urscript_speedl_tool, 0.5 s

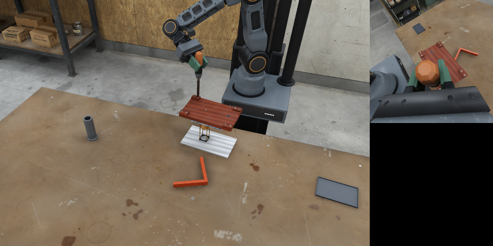R 62 639 1104, 59 48 -66, -75 1 -66, 29. Base. Camera 979, 0 65 76, 100 0 0

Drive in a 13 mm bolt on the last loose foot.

speedl(in_tool([-0.002, -0.001, 0.002, 0.00, 0.00, 0.00]), a=5)
rq_move(255)
set_base([0.000, 0.000, 0.000])
